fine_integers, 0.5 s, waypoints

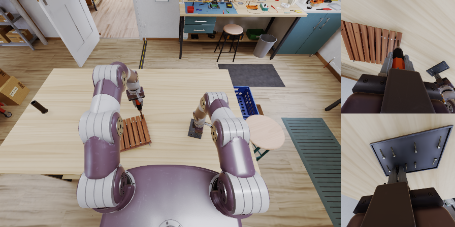R 471 -194 777, -4 -17 -98, 97 -24 0, 7. L 565 218 976, -1 1 -100, 34 -94 -1, 31. Base. Camera 15 2 1705, 55 1 -83, 2 -100 0
47069,-19437,77727,23827,18652,-2108,735,56477,21803,97567,-30871,-5350,188,3065,0,0,0

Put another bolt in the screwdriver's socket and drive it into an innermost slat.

47063,-19443,77681,23827,18653,-2118,1729,56485,21848,97262,-30922,-5353,212,0,4,-14,0
